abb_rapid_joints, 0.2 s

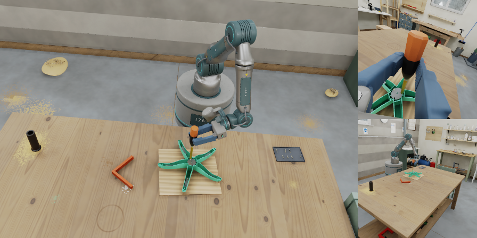R joints -21 31 128 -83 77 -21, 502 -73 203, 33 -91 -24, -94 -34 -1, 31. Torso joints 110. Base. Camera 1503 -129 1283, -71 -1 -70, -6 100 6
MoveAbsJ [-21.4,31.5,127.7,-83.3,77.2,-20.6], vmax, fine, tool0;
g_MoveTo 31.0;
Set_torso [110.1];
Set_base [0.0,0.0,0.0];

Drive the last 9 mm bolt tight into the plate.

MoveAbsJ [-21.4,31.5,127.9,-83.2,77.2,-20.5], vmax, fine, tool0;
g_MoveTo 21.8;
Set_base [0.0,0.2,0.0];
